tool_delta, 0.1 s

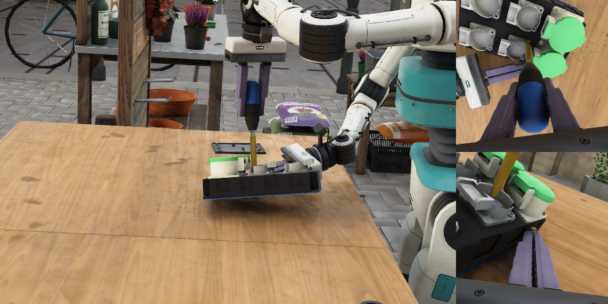R 82 563 1728, -90 25 -35, -39 -13 91, 3. L 74 383 1701, -1 100 9, -94 2 -33, 36. Base. Camera 1363, 2 27 96, 100 -6 0

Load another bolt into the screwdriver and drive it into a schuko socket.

R510491500502503496497 L505500502502491500465 B500500500
